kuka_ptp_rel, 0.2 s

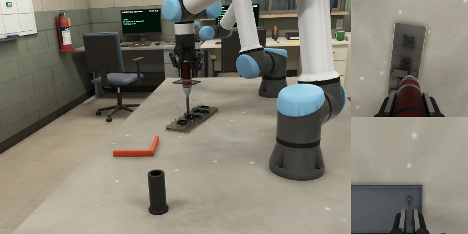R joints -48 17 117 134 89 -115, 500 -699 57, 0 1 -100, -92 39 0, 8. L joints 33 9 102 111 90 -67, 432 17 204, 0 -1 -100, 98 -17 0, 36. Camera 209 1367 463, 19 -93 -31, -98 -18 -5

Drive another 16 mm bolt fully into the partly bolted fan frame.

R: PTP_REL {A1 -0.01, A2 0.31, A3 0.16, A4 0.47, A5 0.00, A6 -0.01}
R: GRIP(9.0)
L: GRIP(26.7)
